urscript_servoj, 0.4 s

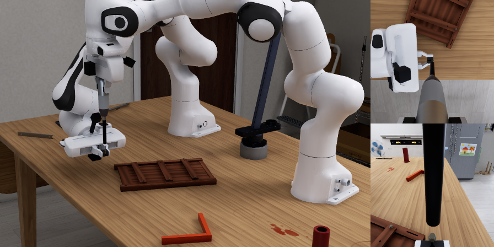R joints 28 39 -16 118 104 84 26, 580 -54 108, 0 99 -16, 100 0 0, 2. L joints -7 31 56 91 -26 72 53, 581 -44 325, -2 0 -100, 0 100 0, 32. Camera 1359 1529 774, -54 -78 -31, -83 56 2
servoj([0.4966, 0.6779, -0.2814, 2.0560, 1.8204, 1.4602, 0.4594]) # right
rq_move(249) # right
servoj([-0.1172, 0.5417, 0.9693, 1.5904, -0.4557, 1.2644, 0.9286]) # left
rq_move(153) # left

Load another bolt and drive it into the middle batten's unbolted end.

rq_move(255) # right
servoj([-0.1177, 0.5445, 0.9636, 1.6094, -0.4594, 1.2433, 0.9323]) # left
rq_move(254) # left
